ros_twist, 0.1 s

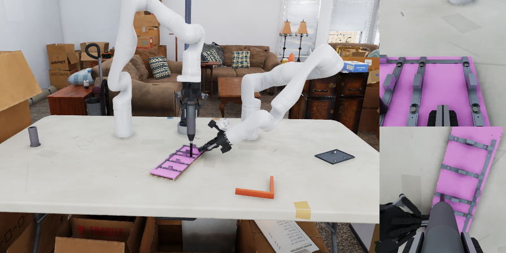R 363 40 222, -1 0 -100, -12 -99 1, 38. L 310 91 38, -32 -78 -54, -93 38 0, 0. Camera 1581 91 585, -94 -4 -33, -5 100 0

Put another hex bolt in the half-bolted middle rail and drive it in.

right_twist: {linear: {x: 0.000, y: 0.001, z: -0.025}, angular: {x: 0.00, y: 0.00, z: 0.00}}
right_gripper: {position: 0.028}
left_twist: {linear: {x: 0.000, y: 0.000, z: 0.000}, angular: {x: 0.00, y: 0.00, z: 0.00}}
left_gripper: {position: 0.000}
